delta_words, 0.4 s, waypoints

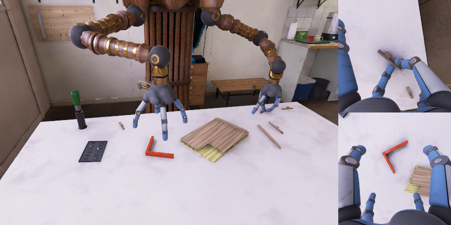R -31 462 756, 0 100 0, 98 0 19, 195, tips 0 -110 179, 109 0 179, 0 109 179, -109 0 179. L 647 610 1183, 0 100 0, -57 0 82, 9, tips 0 14 179, 146 0 157, 0 -14 179, -145 0 159. Base. Camera 629, 1 48 88, 100 -1 0

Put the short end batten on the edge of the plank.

R right 0 tipaway 0i500500500m500500500r500500500 L right 0 close 9t500493500i500500500m500504500r498500499 B500500500
